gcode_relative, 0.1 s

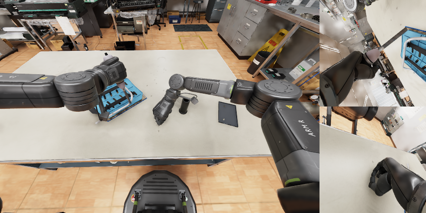R 430 -11 758, 1 6 -100, -78 63 3, 0, tips 17 40 106, 19 53 108, 6 43 74, -10 41 66, -21 39 60. L 522 203 1004, 77 54 -34, -55 83 8, 0, tips 36 -63 103, 20 -36 70, 5 -34 70, -9 -30 65, -21 -29 64. Base. Camera 150 2 1265, 60 1 -80, 1 -100 0

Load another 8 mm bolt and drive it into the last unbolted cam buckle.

T1 G91 G1 X0.0 Y-0.2 Z1.4
T1 M100 (thumb) -0.4 1.2 -0.2
T1 M100 (index) -0.4 -1.1 -0.1
T2 M100 (little) -0.6 0.9 1.0
